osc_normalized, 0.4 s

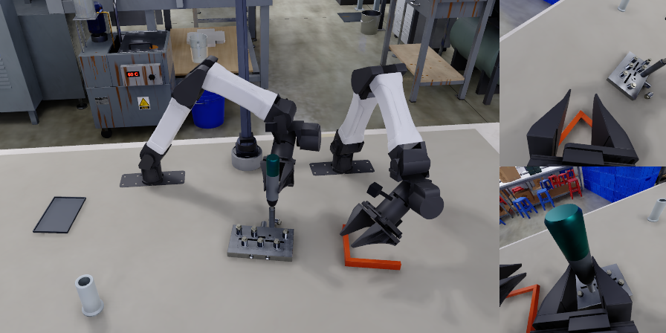R 369 35 182, 86 -28 -42, -31 -95 0, 31. L 481 201 110, 29 -71 -64, -93 -37 -1, 40. Camera 1211 -80 847, -81 6 -58, 8 100 -1

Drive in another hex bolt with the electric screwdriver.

[0.001, -0.001, 0.015, 0.000, 0.000, 0.000, 0.45, 0.000, 0.000, 0.000, 0.000, 0.000, 0.000, -0.08]
